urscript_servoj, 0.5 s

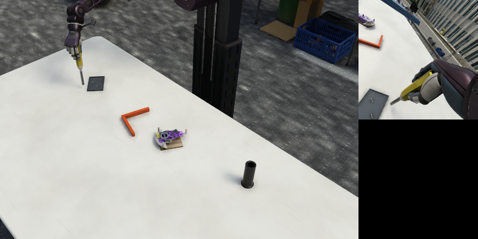R joints 52 43 -59 77 84 -48 -28, 576 -166 186, 3 11 -99, 68 73 10, 21, tips 12 13 104, 19 45 105, 4 47 105, -8 36 47, -18 35 42. Torso joints 769. Base. Camera 1091 1340 1164, -44 -61 -66, -81 58 1
servoj([0.9049, 0.7549, -1.0277, 1.3375, 1.4723, -0.8452, -0.4912])
rq_move(188)
set_thumb([0.012, 0.013, 0.104])
set_index([0.019, 0.045, 0.105])
set_middle([0.004, 0.047, 0.105])
set_ring([-0.008, 0.036, 0.047])
set_little([-0.018, 0.035, 0.042])
set_torso([0.769])
set_base([0.000, 0.000, 0.0000])

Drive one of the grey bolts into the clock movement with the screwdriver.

servoj([0.8556, 0.8308, -1.0265, 1.4697, 1.4392, -0.8194, -0.4200])
rq_move(235)
set_thumb([0.011, 0.025, 0.102])
set_index([0.018, 0.040, 0.103])
set_middle([0.005, 0.039, 0.101])
set_little([-0.018, 0.034, 0.043])
